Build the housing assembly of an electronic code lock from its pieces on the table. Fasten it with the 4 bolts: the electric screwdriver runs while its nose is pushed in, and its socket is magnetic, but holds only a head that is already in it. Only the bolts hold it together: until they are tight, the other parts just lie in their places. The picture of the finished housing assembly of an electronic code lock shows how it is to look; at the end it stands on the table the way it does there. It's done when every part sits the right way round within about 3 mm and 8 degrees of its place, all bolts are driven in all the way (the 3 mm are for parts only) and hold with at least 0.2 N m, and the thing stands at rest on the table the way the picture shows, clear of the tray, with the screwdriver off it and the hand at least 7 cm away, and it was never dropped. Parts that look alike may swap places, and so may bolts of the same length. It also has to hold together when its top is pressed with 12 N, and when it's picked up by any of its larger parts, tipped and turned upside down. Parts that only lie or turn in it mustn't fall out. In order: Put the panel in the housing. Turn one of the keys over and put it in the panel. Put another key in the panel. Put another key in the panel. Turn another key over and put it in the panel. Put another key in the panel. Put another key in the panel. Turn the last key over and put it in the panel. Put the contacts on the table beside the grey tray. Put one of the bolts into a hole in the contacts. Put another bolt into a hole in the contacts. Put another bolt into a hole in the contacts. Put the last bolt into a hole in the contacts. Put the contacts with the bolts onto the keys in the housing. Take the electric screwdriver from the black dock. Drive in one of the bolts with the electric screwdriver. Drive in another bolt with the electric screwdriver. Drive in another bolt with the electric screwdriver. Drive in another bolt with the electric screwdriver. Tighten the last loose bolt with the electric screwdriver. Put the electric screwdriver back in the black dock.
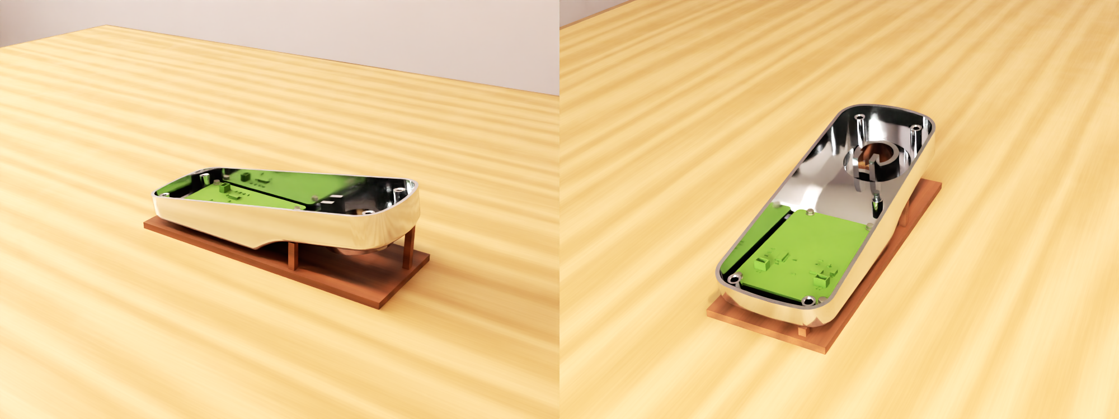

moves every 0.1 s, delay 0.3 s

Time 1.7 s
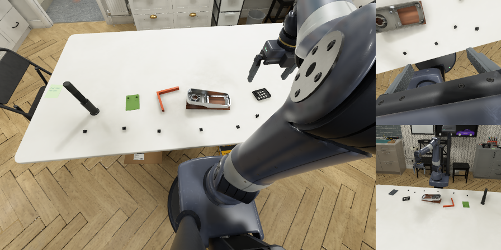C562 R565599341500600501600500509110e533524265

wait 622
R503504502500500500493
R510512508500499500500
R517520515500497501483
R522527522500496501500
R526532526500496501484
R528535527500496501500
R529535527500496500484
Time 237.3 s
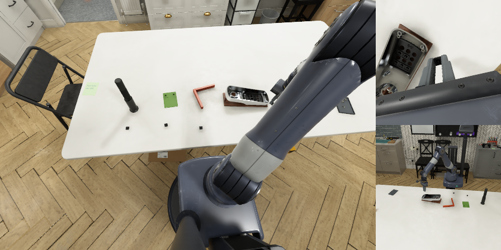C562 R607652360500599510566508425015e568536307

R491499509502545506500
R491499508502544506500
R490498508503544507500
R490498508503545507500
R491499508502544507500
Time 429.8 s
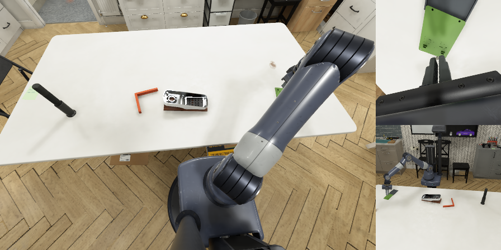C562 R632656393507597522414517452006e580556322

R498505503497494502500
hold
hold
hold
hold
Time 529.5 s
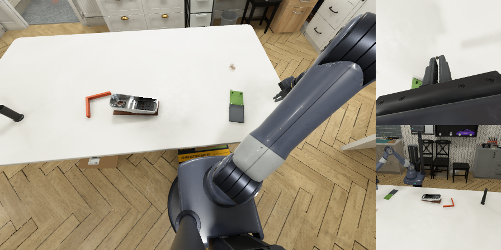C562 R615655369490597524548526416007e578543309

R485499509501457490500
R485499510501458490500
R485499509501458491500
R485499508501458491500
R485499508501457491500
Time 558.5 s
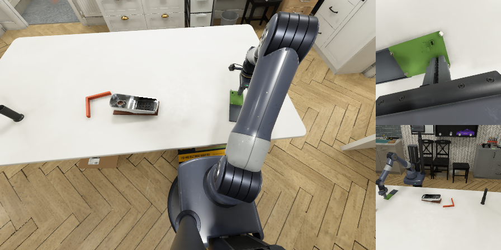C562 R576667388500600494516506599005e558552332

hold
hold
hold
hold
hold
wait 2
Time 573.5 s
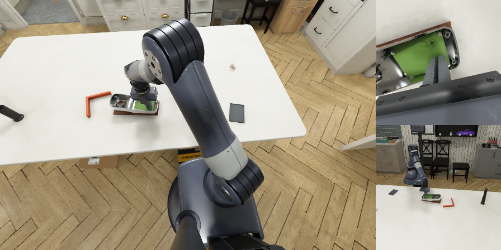C562 R453661361500600499600500498005e496547314

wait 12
R501500499
hold
R501501499
R501501499
R501501499
R501501500
R500501500
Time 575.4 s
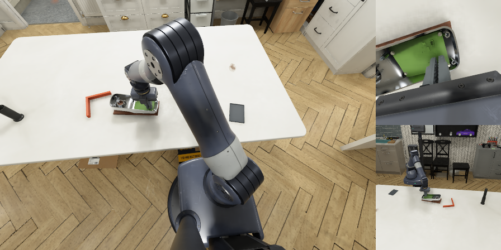C562 R453661361500600499600500498005e496547314

R500501500
R501501500
hold
hold
R501499499
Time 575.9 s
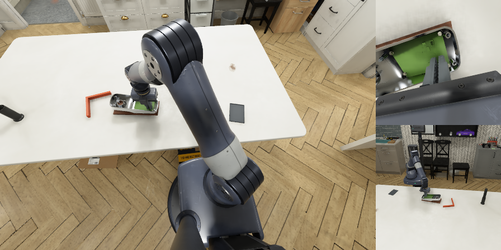C562 R453662361500600499600500498005e495547315

hold
hold
hold
hold
hold
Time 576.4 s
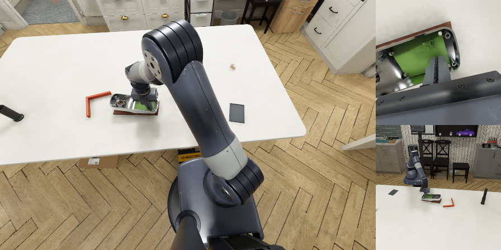C562 R453662361500600499600500498005e495547315

hold
hold
hold
hold
hold
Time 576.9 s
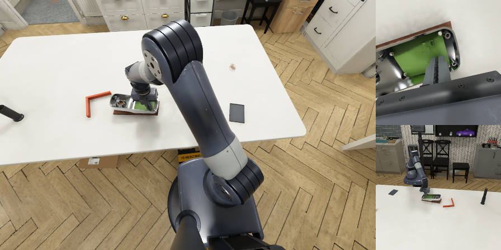C562 R453662361500600499600500498005e495547315

hold
hold
hold
hold
hold
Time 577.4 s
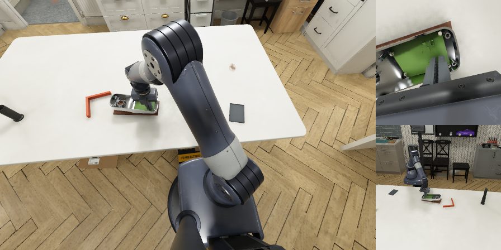C562 R453662361500600499600500498005e495547315

hold
hold
R501499499500500500515
R501499499500500500507
hold
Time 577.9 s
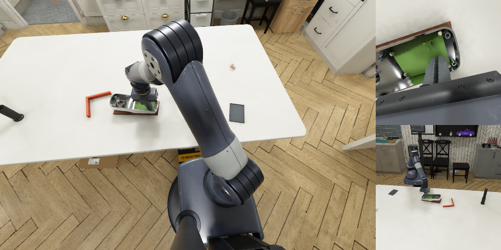C562 R453662361500600499600500498005e495547315

hold
R501497500
R501490500
R501482499
R500474499
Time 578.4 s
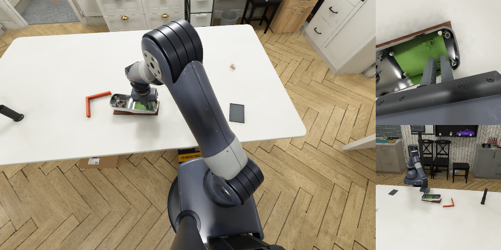C562 R453662361500600499600500498012e495547315

R500469499
R500467500
R501470500
R501476500
R501484500
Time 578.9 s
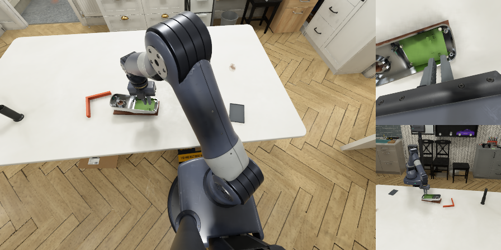C562 R453650361500600499600500498012e499543311

hold
R501498499
hold
hold
hold
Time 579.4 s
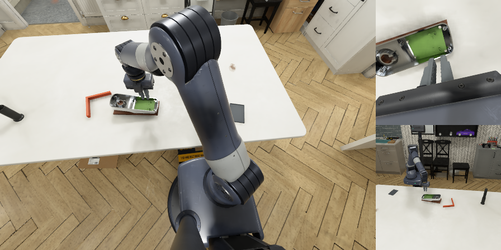C562 R453641361500600499600500498012e501539308

hold
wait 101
B500503500
B500509500
B500517500
B500525499
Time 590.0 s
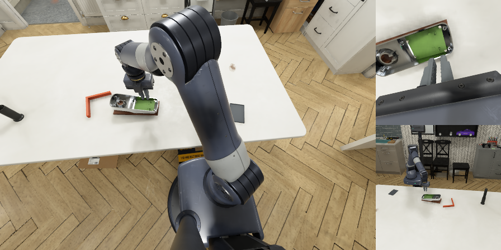C562 R453641361500600499600500498012e501539308

B500532499
B500539500
B500546500
B501551499
B501556499
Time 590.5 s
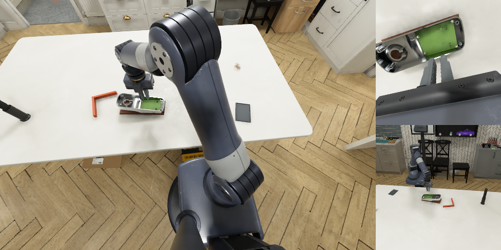C562 R449640357500600499600500499012e498539305

B500562499
B500565499
B500566499
B500569499
B500571499
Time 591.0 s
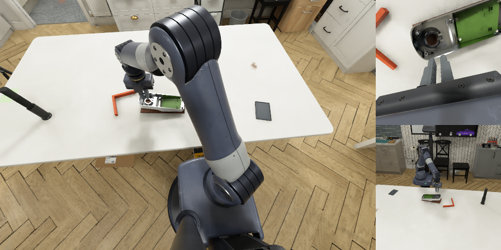C562 R448638357500600499600500497012e496536303

B501572499
B501570498
B500568498
R502499500 B500567499
B500562500
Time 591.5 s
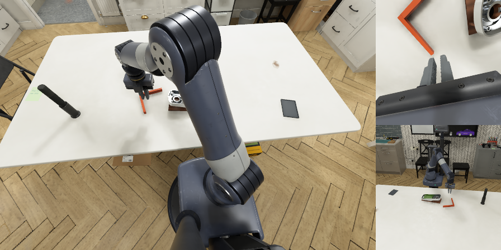C562 R446641362500600499600500498012e495539309

B500559499
B500554499
B500549499
B501542499
B501535499
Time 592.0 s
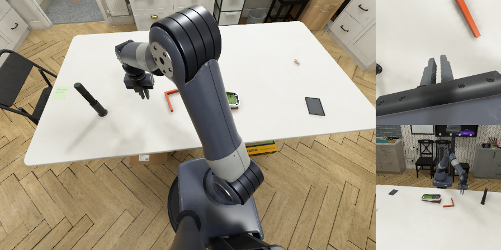C562 R448640357500600499600500498012e497538304

B500528500
B500521500
B500513500
B500506500
hold
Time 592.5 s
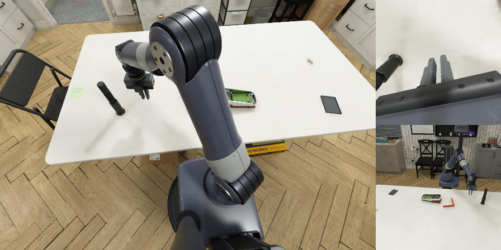C562 R450642362500600499600500498012e499540308

hold
hold
hold
hold
hold
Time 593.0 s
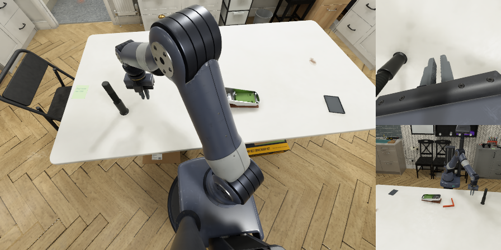C562 R453640360500600499600500498012e501538307

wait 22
R501496500
R501486500
R501475500500500500505
R499465500
R495460499500501500505
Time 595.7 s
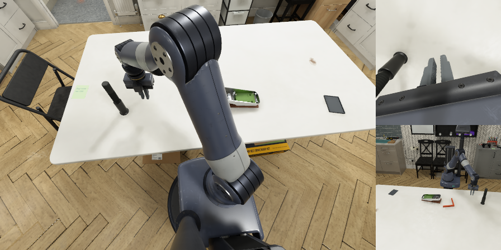C562 R453639360500600499600500498012e501538307

R487457499500503500500
R478460499500504500511
R469467499500505500500
R462473499500507500514
R459480498500507500500
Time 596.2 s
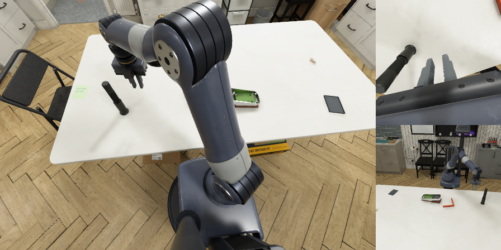C562 R448619360500600499600500495024e504535303

R457484497501508500515
R458487496501508500500
R464492496500506500505
R477503497500504501500
R488510498
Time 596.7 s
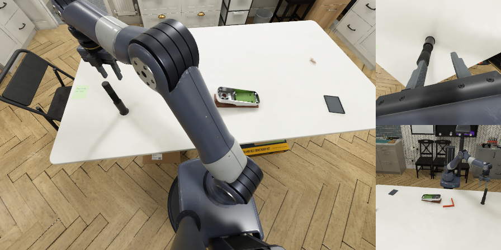C562 R426606359500600500598500482054e493542305

R496507499
hold
hold
hold
hold
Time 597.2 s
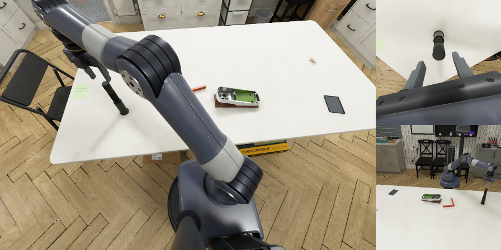C562 R417608358500600500597500477056e484550308

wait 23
R501501499500501500497
R501510499500501500507
R501519499500500500507
R502524499
R502524500
R502523500
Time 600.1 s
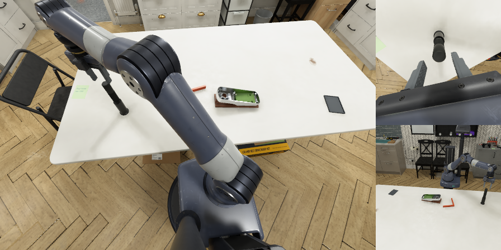C562 R417611358500600500597500477053e484550308

R502523500
R502521500
R501520499
R501518499500500500500
R501515499
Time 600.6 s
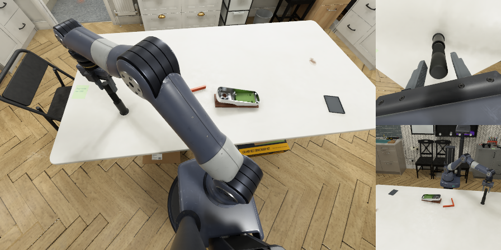C562 R417625359500600500597500477051e484551308

R501508499
R501502499
hold
R501499500500500500460
R501499500500500500460
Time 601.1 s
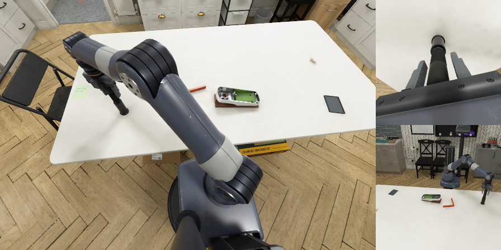C562 R417633358500600499597500477051e482553309

R501499499500500500460
R501499499500500500460
R501499499500500500467
hold
hold
hold
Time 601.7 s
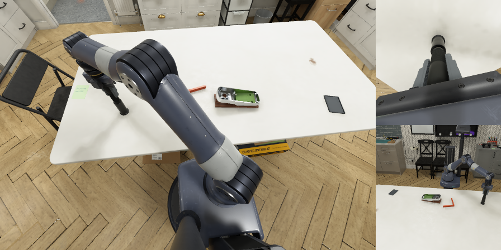C562 R417633358500600499597500477031e482553309

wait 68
R501497500
R501490500
R501479500
R501466499
R500457499
R501452499
R506452500500502500500
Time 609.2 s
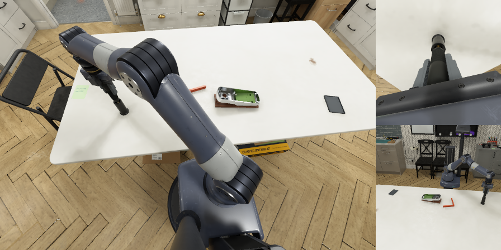C562 R417627359500600499597500477031e483552309

R522464503500506500500
R538477506500509500500
R548489507500511500500
R552496507500512500500
R554499508501513500500
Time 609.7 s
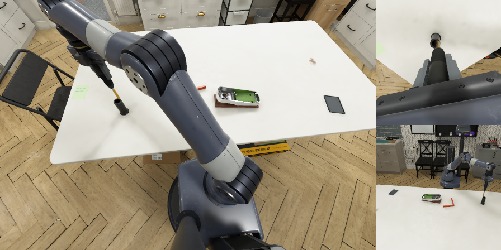C562 R424605360500600499596500471031e487547307

R552499508500513500500
R552499506500513500500
R551500506500512500500
R551500507500512499500
R551501508500513499500
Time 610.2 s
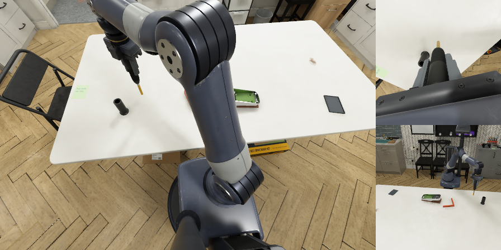C562 R451604364499600499586500449031e505534303

R552500508500513500500
R552499507500513500500
R551499507500513499500
R552498507500513499500
R552498507500513500500
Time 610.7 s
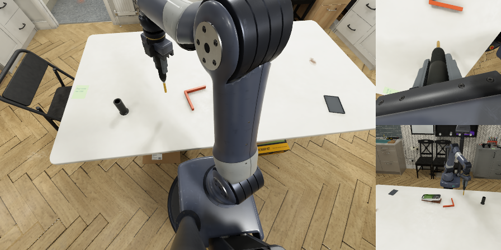C562 R479605369499600499572500430031e519528298

R551499507500512500500
R551500507500512500500
R550500507500512499500
R551501507500513499500
R549501508501513500500
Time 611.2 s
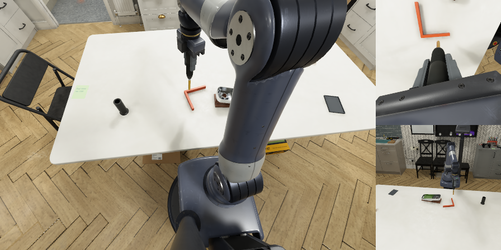C562 R507605373499600499552500415031e529525295

R550501508501513500500
R550501508500513499500
R551501507500513499500
R552501507500513500500
R552500507500512500500
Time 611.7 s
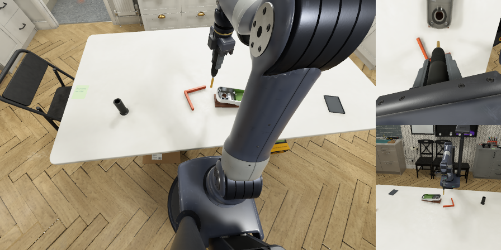C562 R534607377499600500530500405031e536525296

R551501508500512499500
R546509507500511499500
R537518505500509500500
R522523503500506500500
R509521501
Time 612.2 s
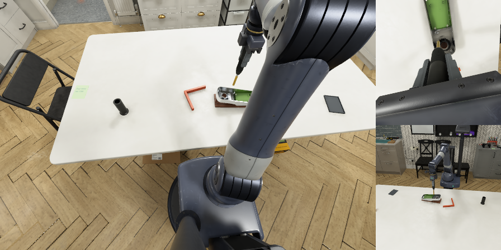C562 R562608382499600500507500400031e545527302

R501512499
hold
hold
R500498500
hold
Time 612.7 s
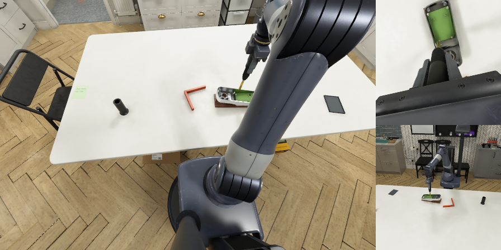C562 R571618383499600500499500400031e549530307

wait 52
R499500499
R497506498
R495512498
R497516498
R499515498
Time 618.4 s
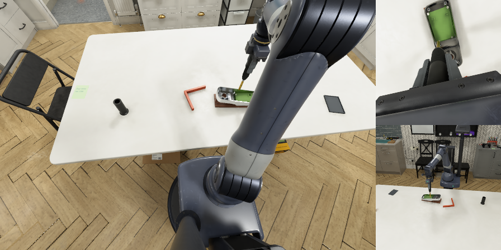C562 R571618383499600500499500400031e549530307

R500512498
R500506499
R500503499
hold
R499499499
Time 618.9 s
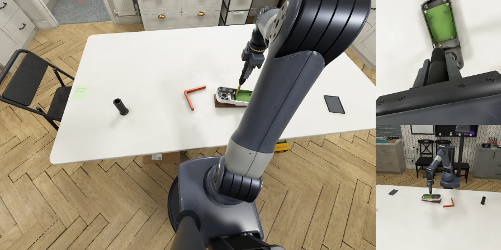C562 R569626383499600500499500400031e549531309

R500500499
hold
R501500500
hold
hold
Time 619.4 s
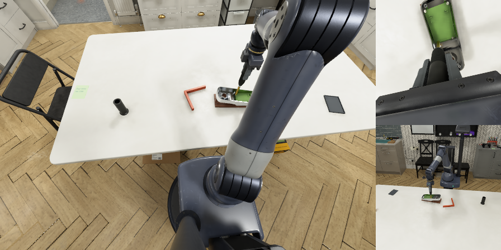C562 R569627383499600500499500400031e549532310

R501499500
hold
R501499500
hold
hold
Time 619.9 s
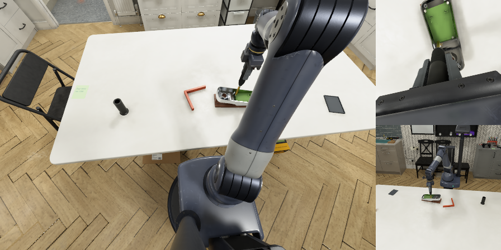C562 R569627383499600499499499400031e550532310

hold
hold
hold
hold
R500500499
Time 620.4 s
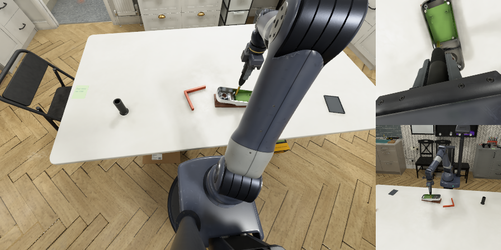C562 R569627383499600499499499400031e550532310

R500501500
hold
hold
hold
hold
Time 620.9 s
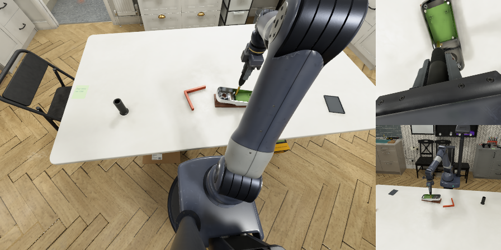C562 R569627383499600499499499400031e550532310

hold
hold
hold
hold
hold
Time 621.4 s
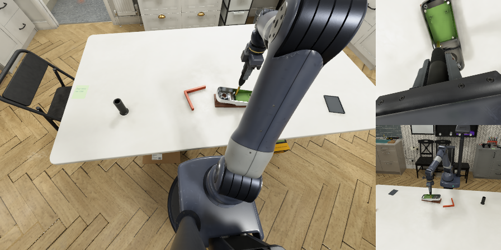C562 R569627383499600499499499400031e550532311

hold
hold
hold
hold
hold
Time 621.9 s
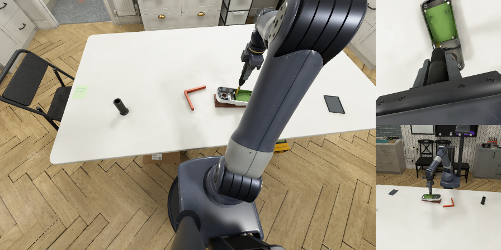C562 R569627383499600499499499400031e550532311

hold
hold
hold
hold
R500500500
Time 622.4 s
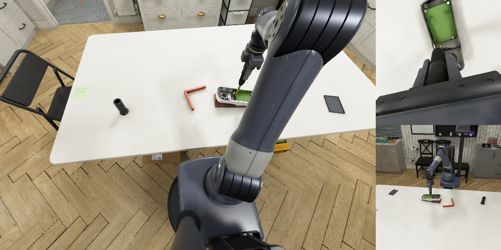C562 R569627383499600499499499400031e550532311

hold
R501499500
R501499501
hold
hold
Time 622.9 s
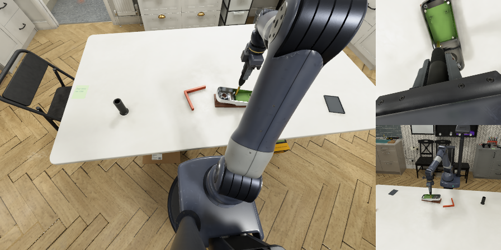C562 R569627383499600499499499400031e550532310

hold
R500499499
hold
R500500499
R500501499
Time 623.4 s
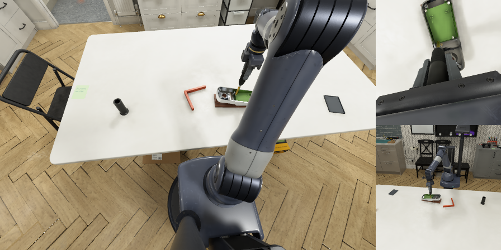C562 R569627383499600499499499400031e550532311

hold
hold
hold
hold
hold
